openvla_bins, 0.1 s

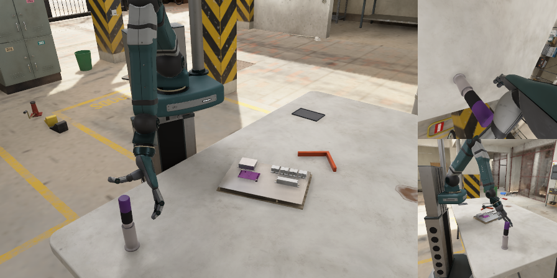R -232 183 1033, -63 75 -20, 77 64 0, 96, tips 15 -36 106, 21 130 107, 4 130 108. Base. Camera 815, -4 -88 -48

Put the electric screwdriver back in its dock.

134 121 130 128 125 127 255 128 128 128 128 128 128 128 128 128 128 128 128
